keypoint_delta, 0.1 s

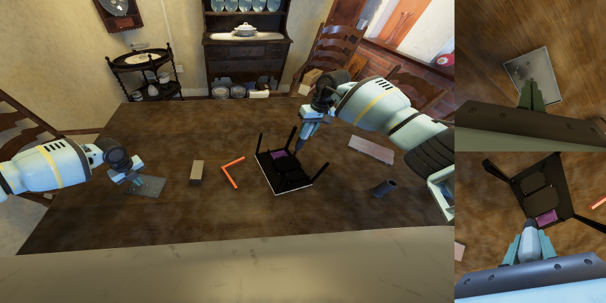R 328 432 467, 0 100 0, -100 0 -6, 33. L -381 585 322, 0 100 0, 71 -1 71, 2. Base. Camera 630, 0 76 64, 100 0 0

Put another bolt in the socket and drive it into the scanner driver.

R501502500488500501509500502 L510498500500500497510500500 B500500500
